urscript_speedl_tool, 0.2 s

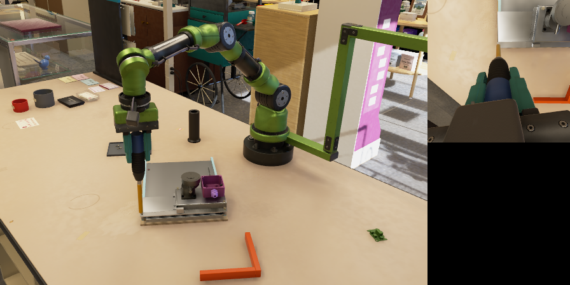R -170 461 877, -1 100 1, 96 1 30, 32. Camera 658, 1 44 90, 100 -2 0

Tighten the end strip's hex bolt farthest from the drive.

speedl(in_tool([0.004, 0.003, 0.009, 0.00, 0.00, 0.00]), a=5)
rq_move(255)
